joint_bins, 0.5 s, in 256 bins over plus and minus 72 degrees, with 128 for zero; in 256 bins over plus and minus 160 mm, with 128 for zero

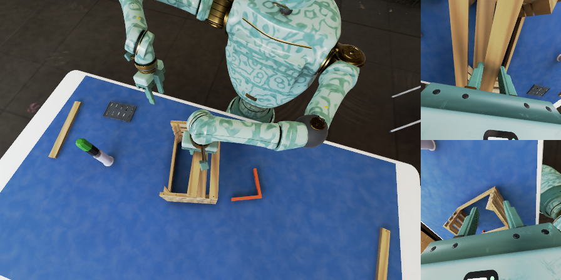R joints 137 59 -119 114 -101 92 102, 472 -274 283, 13 12 -98, -97 -17 -15, 51. L joints 103 4 -88 67 -121 105 57, 560 -29 230, 4 -11 -99, 45 -89 12, 30. Torso joints 281. Base. Camera 750 132 910, -34 -20 -92, -54 84 2

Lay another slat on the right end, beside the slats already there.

138 136 118 122 120 151 118 119 126 110 120 100 128 132 120 47 127 128 128 128
